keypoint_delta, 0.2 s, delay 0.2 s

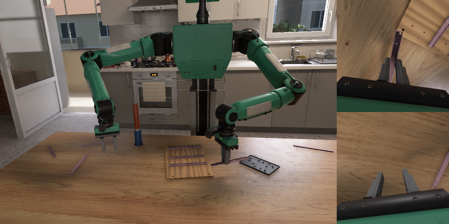R -303 533 1069, 0 100 0, -97 0 -23, 42. L 221 538 929, 1 100 0, -31 0 95, 13. Base. Camera 606, -1 32 95, 100 4 0

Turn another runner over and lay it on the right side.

R400500471501499480498499517 L397501503508500497490500502
